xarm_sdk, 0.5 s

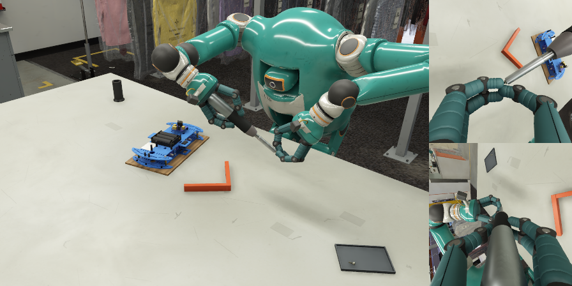R 547 136 217, -39 68 -62, 28 -55 -78, 21, tips 0 -19 145, 12 20 146, -12 18 146. L 486 238 115, 30 -53 -79, -24 -85 47, 0, tips 0 5 129, 12 -3 130, -12 -2 130. Base. Camera 1273 739 651, -64 -60 -48, -68 73 0
right.set_servo_cartesian([547.1, 136.0, 217.0, -128.4, 1.4, 28.7])
right.set_gripper_position(141)
right.move_thumb(0.0, -18.8, 144.7)
right.move_index(11.5, 20.1, 146.3)
right.move_middle(-11.5, 18.5, 145.9)
left.set_servo_cartesian([485.7, 238.5, 114.6, 149.2, -22.5, -2.8])
left.set_gripper_position(0)
left.move_thumb(0.0, 5.2, 128.7)
left.move_index(11.5, -3.3, 130.1)
left.move_middle(-11.5, -2.4, 129.9)
base.move(0.0, 0.0, 0.0)

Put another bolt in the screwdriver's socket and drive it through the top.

right.set_servo_cartesian([546.1, 134.0, 217.1, -128.6, -9.2, 37.4])
right.set_gripper_position(41)
right.move_thumb(0.0, 7.8, 131.8)
right.move_index(11.5, -2.5, 138.0)
right.move_middle(-11.5, -1.1, 138.2)
left.set_servo_cartesian([486.0, 237.5, 114.6, 149.1, -22.4, -2.8])
left.move_thumb(0.0, 0.7, 125.7)
left.move_index(11.5, -0.1, 128.1)
left.move_middle(-11.5, -0.2, 127.8)
